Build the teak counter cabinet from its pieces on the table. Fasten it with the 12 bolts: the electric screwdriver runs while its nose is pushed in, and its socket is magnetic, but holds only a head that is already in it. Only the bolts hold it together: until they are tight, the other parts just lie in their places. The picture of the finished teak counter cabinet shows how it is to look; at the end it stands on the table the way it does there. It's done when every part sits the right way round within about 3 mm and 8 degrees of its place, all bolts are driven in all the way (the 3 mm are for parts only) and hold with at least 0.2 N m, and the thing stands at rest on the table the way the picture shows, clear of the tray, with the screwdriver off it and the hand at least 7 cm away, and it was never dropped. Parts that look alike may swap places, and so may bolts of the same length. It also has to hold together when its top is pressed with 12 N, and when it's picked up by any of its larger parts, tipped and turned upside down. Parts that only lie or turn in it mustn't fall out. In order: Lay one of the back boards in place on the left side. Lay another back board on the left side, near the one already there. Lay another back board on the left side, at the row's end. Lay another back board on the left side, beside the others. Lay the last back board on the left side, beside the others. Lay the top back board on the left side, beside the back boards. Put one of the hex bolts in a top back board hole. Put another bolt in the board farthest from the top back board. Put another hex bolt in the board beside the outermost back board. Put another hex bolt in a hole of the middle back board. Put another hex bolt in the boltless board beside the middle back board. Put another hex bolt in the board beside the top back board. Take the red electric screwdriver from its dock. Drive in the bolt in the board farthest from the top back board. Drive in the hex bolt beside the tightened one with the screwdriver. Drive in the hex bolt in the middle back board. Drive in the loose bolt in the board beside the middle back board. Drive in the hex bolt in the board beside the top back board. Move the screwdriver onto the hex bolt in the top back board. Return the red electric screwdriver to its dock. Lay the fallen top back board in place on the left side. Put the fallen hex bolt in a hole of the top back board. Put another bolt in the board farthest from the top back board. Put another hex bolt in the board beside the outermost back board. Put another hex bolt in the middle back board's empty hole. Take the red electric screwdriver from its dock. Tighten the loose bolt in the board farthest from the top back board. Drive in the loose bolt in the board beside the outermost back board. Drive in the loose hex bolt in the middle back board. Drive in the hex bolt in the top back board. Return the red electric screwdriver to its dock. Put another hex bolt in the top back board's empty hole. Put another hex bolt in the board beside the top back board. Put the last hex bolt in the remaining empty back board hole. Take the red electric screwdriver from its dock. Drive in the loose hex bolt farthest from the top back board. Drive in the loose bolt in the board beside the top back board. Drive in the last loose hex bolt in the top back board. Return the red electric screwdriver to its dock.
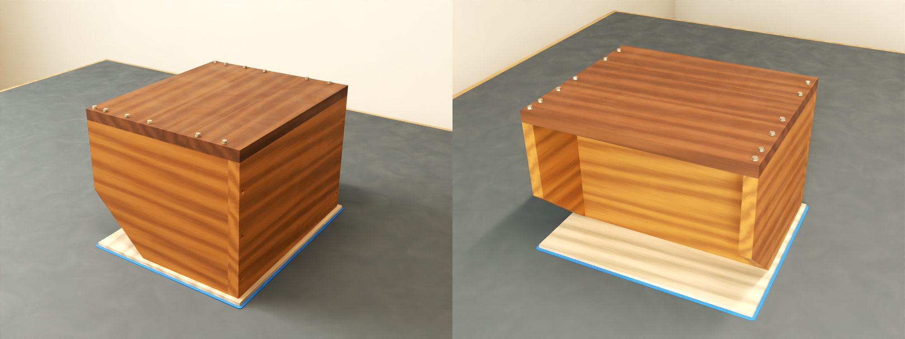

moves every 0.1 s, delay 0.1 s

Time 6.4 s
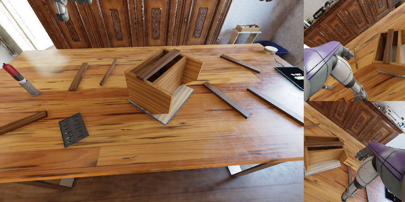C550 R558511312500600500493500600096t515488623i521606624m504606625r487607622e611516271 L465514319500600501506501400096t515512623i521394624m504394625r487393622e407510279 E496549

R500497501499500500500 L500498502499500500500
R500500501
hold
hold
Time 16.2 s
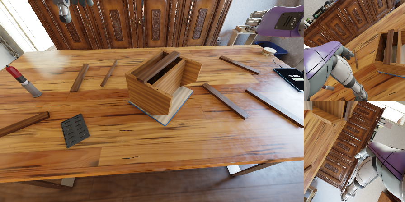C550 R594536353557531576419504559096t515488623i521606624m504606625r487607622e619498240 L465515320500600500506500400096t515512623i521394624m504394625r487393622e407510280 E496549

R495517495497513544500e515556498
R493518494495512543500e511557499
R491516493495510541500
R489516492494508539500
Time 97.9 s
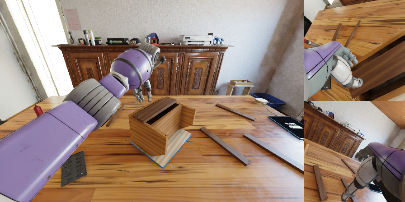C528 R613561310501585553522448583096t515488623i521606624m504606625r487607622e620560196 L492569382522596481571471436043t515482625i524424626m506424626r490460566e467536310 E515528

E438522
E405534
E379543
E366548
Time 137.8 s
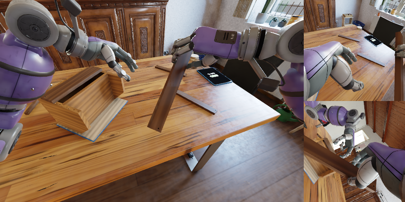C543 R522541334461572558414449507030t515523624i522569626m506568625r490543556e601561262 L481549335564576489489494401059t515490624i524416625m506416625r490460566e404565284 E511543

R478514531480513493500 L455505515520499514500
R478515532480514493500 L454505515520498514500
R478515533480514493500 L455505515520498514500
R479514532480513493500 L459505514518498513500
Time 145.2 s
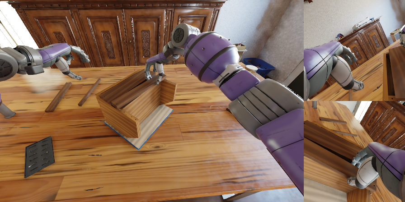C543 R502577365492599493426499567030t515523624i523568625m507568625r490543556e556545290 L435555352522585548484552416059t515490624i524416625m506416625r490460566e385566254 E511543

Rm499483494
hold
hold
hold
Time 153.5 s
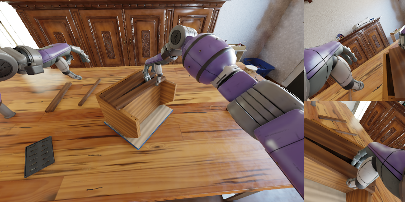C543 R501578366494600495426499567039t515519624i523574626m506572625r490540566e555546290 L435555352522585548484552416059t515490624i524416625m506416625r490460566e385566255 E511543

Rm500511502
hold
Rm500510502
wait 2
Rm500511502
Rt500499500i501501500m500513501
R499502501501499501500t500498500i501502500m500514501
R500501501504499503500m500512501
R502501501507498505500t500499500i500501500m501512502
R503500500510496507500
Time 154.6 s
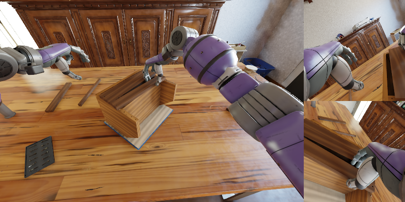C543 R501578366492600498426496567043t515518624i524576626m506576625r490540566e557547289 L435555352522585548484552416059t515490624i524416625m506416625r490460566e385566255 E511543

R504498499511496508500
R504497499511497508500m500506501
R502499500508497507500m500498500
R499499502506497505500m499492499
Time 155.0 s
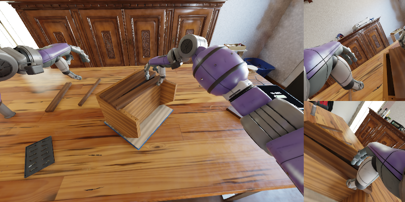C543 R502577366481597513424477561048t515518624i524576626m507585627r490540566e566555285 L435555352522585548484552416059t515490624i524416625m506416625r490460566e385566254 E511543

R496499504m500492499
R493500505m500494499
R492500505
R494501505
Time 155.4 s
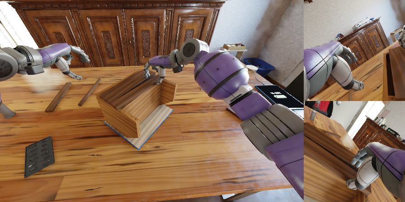C543 R501576368477596518424471558044t515517624i524576626m507577626r490540566e565557285 L435555352522585548484552416059t515490624i524416625m506416625r490460566e385566254 E511543

R495500504
R496500504
R497500503
hold
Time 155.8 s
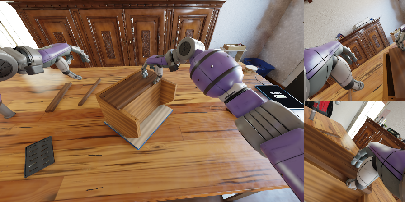C543 R498577370477596518424471558043t515517624i524576626m507576625r490540566e562556286 L435555352522585548484552416059t515490624i524416625m506416625r490460566e385566254 E511543

R499500500
R500499500
R502497498
R504492497t500501500e509496499
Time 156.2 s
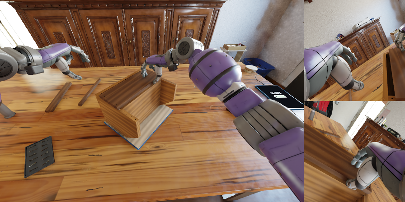C543 R498576370477596518424471558044t515517624i524576626m507576625r490540566e562555286 L435555352522585548484552416059t515490624i524416625m506416625r490460566e385566254 E511543

R504482497
R503471498
R501471499
R501479499
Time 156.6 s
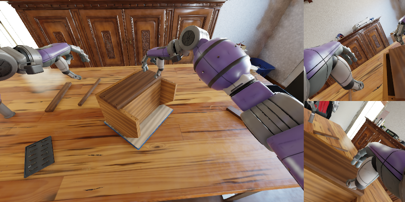C543 R499567369477596518424471558043t515518624i524576626m507576625r490540566e564551287 L435555352522585548484552416059t515490624i524416625m506416625r490460566e385565254 E511543

R500488499
R500495500
hold
hold
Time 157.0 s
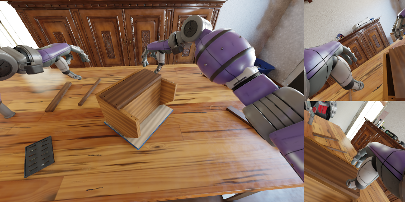C543 R499562369477596518424471558043t515518624i524576626m507576625r490540566e564548288 L435555352522585548484552416059t515490624i524416625m506416625r490460566e385565254 E511543

hold
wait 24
R498501497501500501500
R493504490502500502500
R488507482502500503500
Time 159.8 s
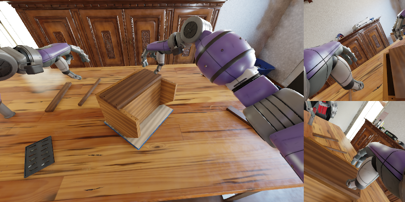C543 R499563368476595519424469557043t515518624i524576626m507576625r490540566e565549287 L435555352522585548484552416059t515490624i524416625m506416625r490460566e385565254 E511543

R483510475503500505500
R482512473504500505500
R484514477503500504500
R487516483502500504500
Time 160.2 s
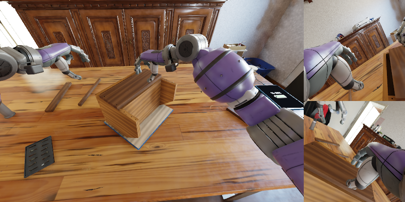C543 R491567357470592524426462556043t515518624i524576626m507576625r490540566e570559283 L435555352522585548484552416059t515490624i524416625m506416625r490460566e385565254 E511543

R494518492
R498518498
R499512502
R498508502
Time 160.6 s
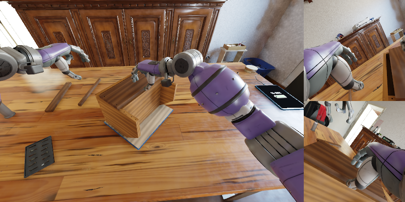C543 R489574354467591525428459555043t515518624i524576626m507576625r490540566e571566280 L435555352522585548484552416059t515490624i524416625m506416625r490460566e385565254 E511543

R497504502e499498501
R497501502
R498500502
R498500501
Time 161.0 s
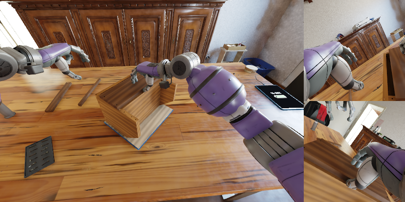C543 R488576355467591525427459555043t515518624i524576626m507576625r490540566e570566280 L435555352522585548484552416059t515490624i524416625m506416625r490460566e385566254 E511543

hold
R500498500
R502496499
R503490498
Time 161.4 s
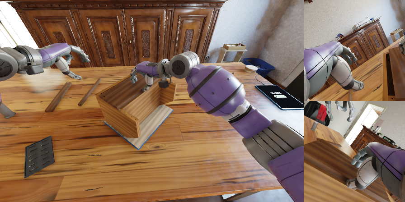C543 R487575355467591525427459555043t515518624i524576626m507576625r490540566e569565280 L435555352522585548484552416059t515490624i524416625m506416625r490460566e385566254 E511543

R503481499
R502475499
R501476499
R500481500
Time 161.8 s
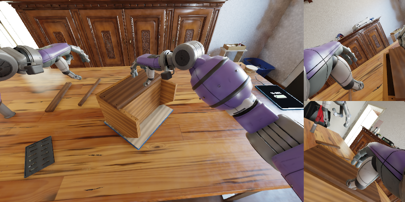C543 R488567355467591525427459555043t515518624i524576626m507576625r490540566e570562282 L435555352522585548484552416059t515490624i524416625m506416625r490460566e385566254 E511543

R500490500
hold
hold
hold
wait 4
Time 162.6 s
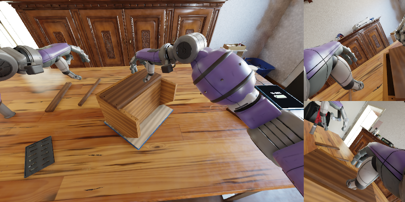C543 R489563355467591525427459555043t515518624i524576626m507576625r490540566e570560283 L435555352522585548484552416059t515490624i524416625m506416625r490460566e385566254 E511543

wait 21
R504500500502501500500
R513499499505503502500
R525497498509507505500
R539494498514511508500
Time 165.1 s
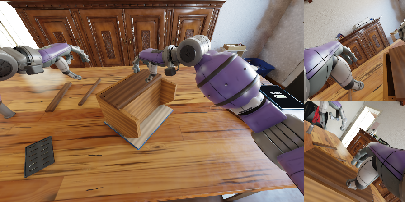C543 R492563355466589530430455556043t515518624i524576626m507576625r490540566e573561281 L435555352522585548484552416059t515490624i524416625m506416625r490460566e385566254 E511543

R547493496516512509500
R548495495515512509500
R545496495513512509500
R544497494510511508500
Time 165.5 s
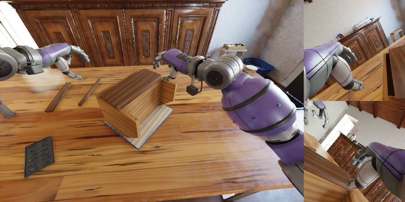C543 R512560354463575555448434554043t515518624i524576626m507576625r490540566e587572268 L435555352522585548484552416059t515490624i524416625m506416625r490460566e385566254 E511543

R545497492508511508500
R547496492506511508500
R548497491505511508500
R546497490503511507500
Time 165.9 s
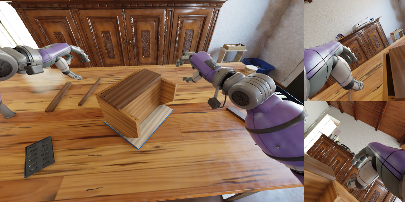C543 R533558351465563570466422553043t515518624i524576626m507576625r490540566e595580253 L435555352522585548484552416059t515490624i524416625m506416625r490460566e385566254 E511543

R543497488501510506500
R543497487499510506500
R542498487498509505500
R542498485497509504500
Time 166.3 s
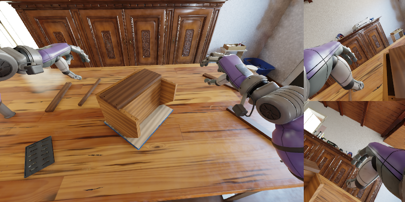C543 R552556346470559575482419556043t515518624i524576626m507576625r490540566e601583239 L435555352522585548484552416059t515490624i524416625m506416625r490460566e385566254 E511543

R542498483495510504500
R542498482493510503500
R544498482492510503500
R541498482492509502500
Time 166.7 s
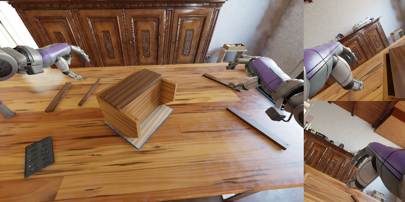C543 R571555338478564574495424564043t515518624i524576626m507576625r490540566e607580228 L435555352522585548484552416059t515490624i524416625m506416625r490460566e385566254 E511543

R540498482491509501500
R540498481489510500500
R541498479488510499500
R543499477486510498500
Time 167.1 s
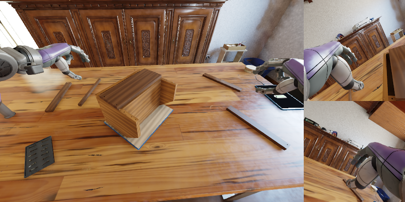C543 R590555329487574566506434575043t515518624i524576626m507576625r490540566e614572217 L435555352522585548484552416059t515490624i524416625m506416625r490460566e385566254 E511543

R540500479487509498500
R530499484490507499500
R521499490493505499500
R510500495
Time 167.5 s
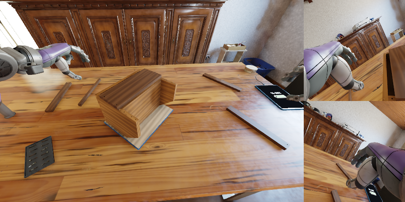C543 R605555321496584554515447583043t515518624i524576626m507576625r490540566e620560209 L435555352522585548484552416059t515490624i524416625m506416625r490460566e385566254 E511543

R502500499499501499500
hold
hold
hold
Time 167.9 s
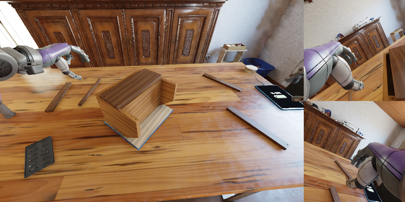C543 R607555320497585553515448584043t515518624i524576626m507576625r490540566e620559208 L435555352522585548484552416059t515490624i524416625m506416625r490460566e385566254 E511543

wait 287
R500499500 L500499500
R500494500 L500493500e499492499
R500485500501500500500 L500484500501500500500e498482498
R500478500e499481499 L500479500e497475497
R500480500e499480500 L500480500e498474497
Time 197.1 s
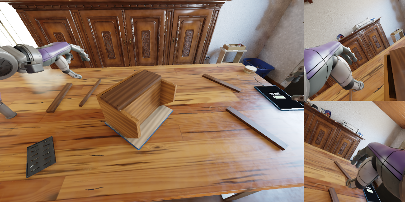C543 R607554321497585553515448584043t515518624i524576626m507576625r490540566e621559209 L435554353522584549484553416059t515490624i524416625m506416625r490460566e385565255 E511543

R501485500 L500485500e498479497
R500496500499500500500 L500496500499500500500
R500502500
L500501500
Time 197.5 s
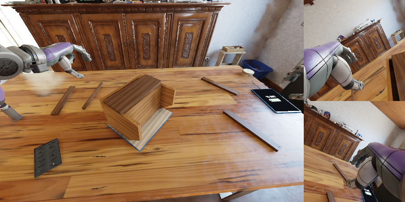C543 R607556323497585553515448584043t515518624i524576626m507576625r490540566e621560211 L435556355522584549484552416059t515490624i524416625m506416625r490460566e384563256 E511543

R500498500
hold
hold
hold
hold
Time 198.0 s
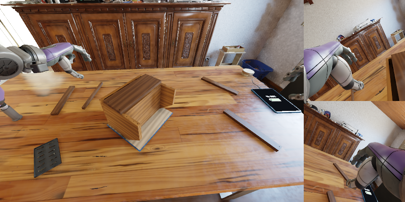C543 R607555323497585553515448584043t515518624i524576626m507576625r490540566e621559211 L435555355522585548484552416059t515490624i524416625m506416625r490460566e384563256 E511543

B499498501
B498496504
B497494506
B497492508
B496489511
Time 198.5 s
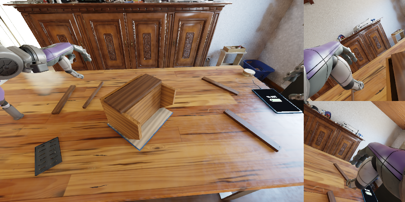C543 R607555323497585553515448584043t515518624i524576626m507576625r490540566e621559211 L435555355522585548484552416059t515490624i524416625m506416625r490460566e384563256 E511543

B494487514
B493485515
B492482517
B491480519
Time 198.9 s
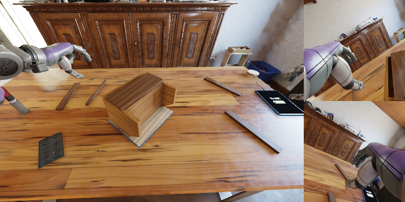C543 R607555323497585553515448584043t515518624i524576626m507576625r490540566e621559211 L435555355522585548484552416059t515490624i524416625m506416625r490460566e385563256 E511543

B491478522
B490477523
B489475525
B489473527
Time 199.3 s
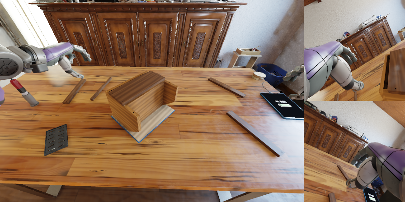C543 R607555323497585553515448584043t515518624i524576626m507576625r490540566e621559211 L435555355522585549484552416059t515490624i524416625m506416625r490460566e384563256 E511543

B488471528
B487470529
B487468532
B486466534
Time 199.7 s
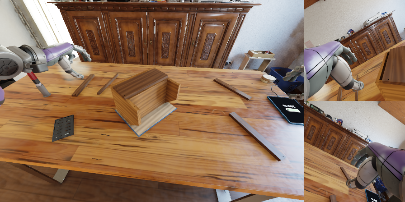C543 R607555323497585553515448584043t515518624i524576626m507576625r490540566e621559211 L435555355522585548484552416059t515490624i524416625m506416625r490460566e384563256 E511543

B486465534
B485464535
B485463536
B484462538
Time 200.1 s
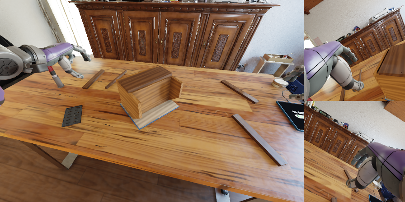C543 R607555323497585553515448584043t515518624i524576626m507576625r490540566e623559211 L435555355522585549484552416059t515490624i524416625m506416625r490460566e386563253 E511543

B484461538
B484460539
B484460539
B483460540
